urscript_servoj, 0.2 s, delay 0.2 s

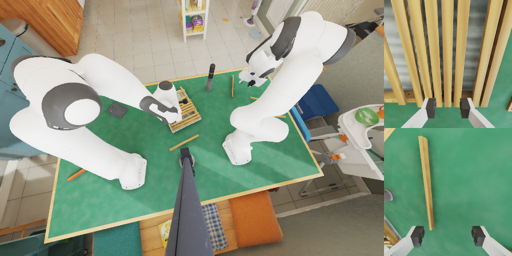R joints -35 20 5 137 38 35 -46, 485 -565 72, 12 37 -92, -29 -87 -39, 70. L joints 42 10 8 150 -3 20 -22, 338 24 94, 0 -1 -100, -96 -27 0, 34. Camera -105 -11 887, 35 -7 -93, -21 -98 0
servoj([-0.6153, 0.3413, 0.0934, 2.3832, 0.6604, 0.6130, -0.7948]) # right
rq_move(33) # right
servoj([0.7273, 0.1729, 0.1386, 2.6159, -0.0546, 0.3426, -0.3808]) # left
rq_move(145) # left

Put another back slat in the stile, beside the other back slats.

servoj([0.7157, 0.1056, 0.1525, 2.6279, -0.0270, 0.4014, -0.4027]) # left
